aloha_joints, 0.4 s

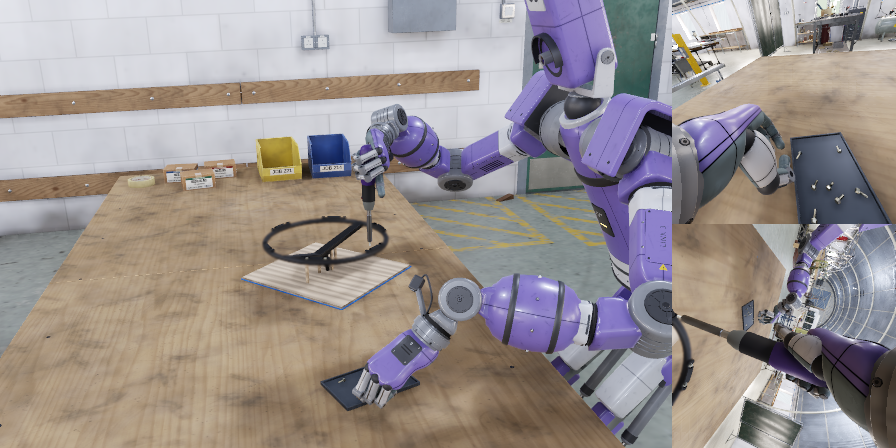R joints 68 47 -16 115 91 -60 -98, 561 -139 279, 87 32 -37, -36 93 -4, 0, tips 65 96 79, 21 39 86, 5 32 76, -11 26 61. L joints 54 49 -27 99 30 -60 73, 597 304 22, 24 -34 -91, -82 -58 0, 4, tips 18 -33 106, 18 -61 108, 7 -43 74, -10 -41 66. Torso joints 361. Base. Camera 765 1236 646, -12 -94 -32, -99 14 -4
[0.937, 0.856, -0.466, 1.726, 0.517, -1.043, 1.276, 0.04, 0.018, -0.033, 0.106, 0.018, -0.061, 0.108, 0.007, -0.043, 0.074, -0.010, -0.041, 0.066, 1.181, 0.828, -0.273, 2.014, 1.594, -1.041, -1.717, 0.00, 0.065, 0.096, 0.079, 0.021, 0.039, 0.086, 0.005, 0.032, 0.076, -0.011, 0.026, 0.061, 0.361, 0.000, 0.000, 0.000]

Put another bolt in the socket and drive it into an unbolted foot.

[0.936, 0.857, -0.466, 1.726, 0.517, -1.043, 1.276, 0.04, 0.018, -0.033, 0.106, 0.018, -0.061, 0.108, 0.007, -0.043, 0.075, -0.010, -0.041, 0.065, 1.158, 0.830, -0.272, 2.015, 1.592, -1.032, -1.731, 0.00, 0.064, 0.096, 0.080, 0.021, 0.039, 0.079, 0.005, 0.035, 0.067, -0.011, 0.030, 0.055, 0.361, 0.000, 0.000, 0.000]
